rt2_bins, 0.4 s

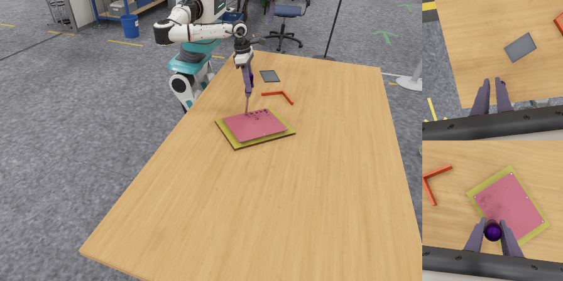R 439 -442 174, 26 0 -96, 0 -100 0, 32. L 400 200 288, 0 0 -100, 0 -100 0, 13. Base. Camera 647 -1538 783, -26 72 -64, 94 34 0

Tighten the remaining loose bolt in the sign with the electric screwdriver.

0 129 128 151 128 128 128 255 128 128 128 128 128 128 228 128 128 128
